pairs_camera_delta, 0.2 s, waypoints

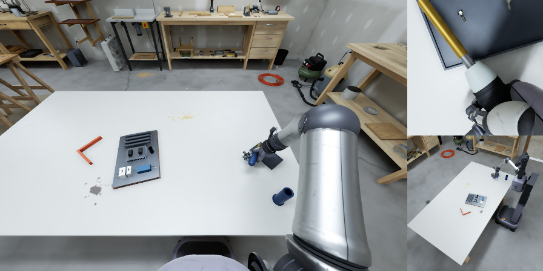R 212 87 711, -81 -3 59, 28 86 43, 0, tips 14 55 98, 18 60 105, 4 32 102, -11 49 102. Base. Head 0 50. Camera 1405, 0 -65 -76

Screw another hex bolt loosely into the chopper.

position x=+2 y=+7 z=+2 rotation rx=-6.1 ry=+3.8 rz=-8.5 thumb thumb_x=+2 thumb_y=+12 thumb_z=-7 index index_x=-1 index_y=-7 index_z=-1 middle middle_x=+1 middle_y=-4 middle_z=-3 ring ring_x=+0 ring_y=+1 ring_z=+0 | base forward=+0 left=+0 turn_left=+0.0
